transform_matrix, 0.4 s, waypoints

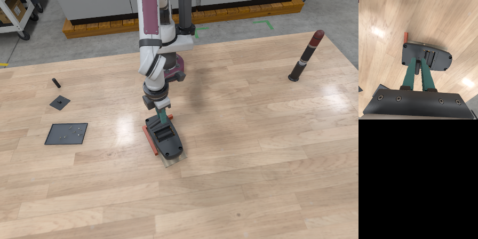R 373 -47 133, -7 0 -100, 92 40 -7, 14. Camera 769 -24 697, -56 5 -83, 14 99 -3
matrix: -0.397 0.915 -0.071 0.373 0.918 0.398 -0.004 -0.047 0.024 -0.067 -0.997 0.133; gripper: 0.014

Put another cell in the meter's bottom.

matrix: -0.327 0.945 -0.006 0.380 0.945 0.327 0.004 -0.029 0.006 -0.005 -1.000 0.116; gripper: 0.000
